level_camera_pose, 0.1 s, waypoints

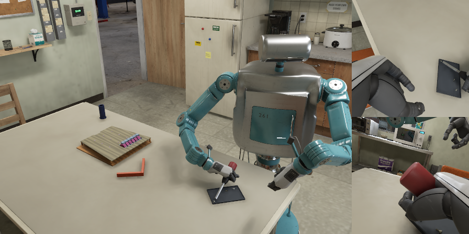R 247 875 1136, 55 82 15, 62 -29 -73, 0, tips 35 65 102, 20 39 66, 5 39 65. L 355 721 934, -10 68 73, 66 -50 55, 14, tips 15 -26 124, 15 -68 125, 7 -44 74. Base. Camera 899, -1 43 90, 100 3 0
R562719534555582515562471427000t500500500i500500500m500500500 L589680484490568573566450555014t500500500i500500500m500500500 B500500500

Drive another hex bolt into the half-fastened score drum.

R561721534553584514564471429000t499502498i502509491m502508493 Li500501500
